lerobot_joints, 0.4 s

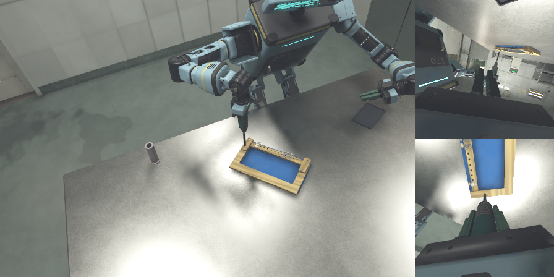R joints 148 76 -105 115 101 -96 -8, 435 -398 200, 1 0 -100, 73 -69 0, 36. L joints 71 37 -30 87 124 -93 107, 485 156 146, -34 -90 -25, 93 -36 0, 8. Torso joints 350. Base. Camera 1320 -745 1197, -65 14 -75, 33 93 -12
{"right_j1.pos": 148.2, "right_j2.pos": 75.6, "right_j3.pos": -105.4, "right_j4.pos": 114.6, "right_j5.pos": 100.9, "right_j6.pos": -96.3, "right_j7.pos": -7.6, "right_grip.pos": 33, "left_j1.pos": 71.2, "left_j2.pos": 36.6, "left_j3.pos": -29.9, "left_j4.pos": 86.8, "left_j5.pos": 124.1, "left_j6.pos": -92.6, "left_j7.pos": 107.0, "left_grip.pos": 7, "t1.pos": 349.6, "forward.pos": 0.0, "left.pos": 0.0, "turn_left.pos": 0.0}

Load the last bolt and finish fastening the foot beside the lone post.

{"right_j1.pos": 146.8, "right_j2.pos": 76.1, "right_j3.pos": -105.8, "right_j4.pos": 115.2, "right_j5.pos": 99.7, "right_j6.pos": -94.7, "right_j7.pos": -7.7, "right_grip.pos": 0, "left_j1.pos": 71.3, "left_j2.pos": 36.5, "left_j3.pos": -30.0, "left_j4.pos": 86.7, "left_j5.pos": 124.0, "left_j6.pos": -92.7, "left_j7.pos": 107.1, "left_grip.pos": 8, "t1.pos": 349.6, "forward.pos": -0.1, "left.pos": -0.2, "turn_left.pos": 0.0}
